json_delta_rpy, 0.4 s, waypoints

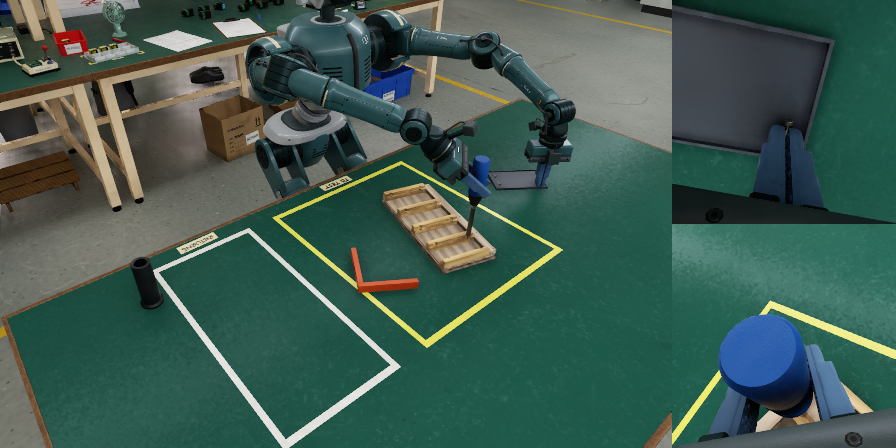R 686 -77 931, 59 50 -64, 64 -77 0, 35. L 628 288 775, 0 0 -100, 61 79 0, 2. Base. Camera 1223 -915 1535, -63 49 -60, 62 78 -1

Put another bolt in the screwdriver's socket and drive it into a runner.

{"right": {"position": {"x": 0.1, "y": 0.0, "z": -7.3}, "rotation": {"roll": 0.2, "pitch": 0.4, "yaw": 0.1}, "grip": 0.01}, "left": {"position": {"x": -0.2, "y": -1.2, "z": 24.0}, "rotation": {"roll": -0.2, "pitch": -0.1, "yaw": -0.9}, "grip": 0.00}, "base": {"forward": 0.1, "left": 0.4, "turn_left": 0.0}}
